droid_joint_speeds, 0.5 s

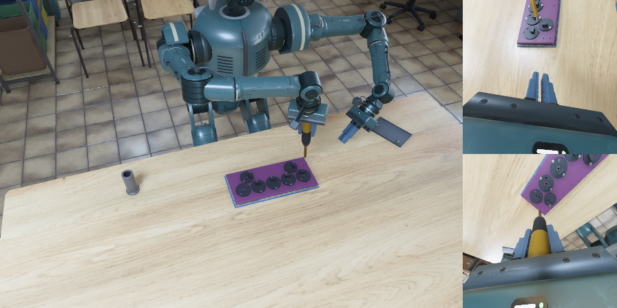R joints 105 0 -94 77 -68 80 -66, 425 117 235, -7 19 -98, -62 -78 -11, 30. L joints 37 88 -58 109 126 -50 77, 386 312 95, 20 -67 -72, -94 7 -32, 7. Torso joints 345. Base. Camera 1074 -352 1031, -61 20 -77, 31 95 1

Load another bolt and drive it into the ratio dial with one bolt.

[0.02, -0.01, -0.13, 0.15, -0.16, 0.12, -0.26, 1.00, -0.02, 0.07, 0.05, -0.11, -0.14, -0.31, -1.59, 0.92, 0.000, 0.000, 0.000, 0.000]
